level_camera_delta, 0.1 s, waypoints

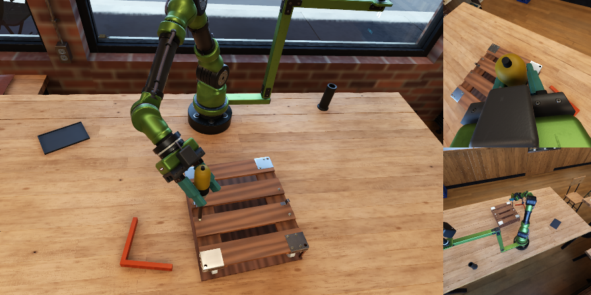R 14 555 358, 65 56 -51, -62 0 -79, 40. Camera 778, 6 74 67, 100 -8 0

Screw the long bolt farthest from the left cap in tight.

R500502500500499500484
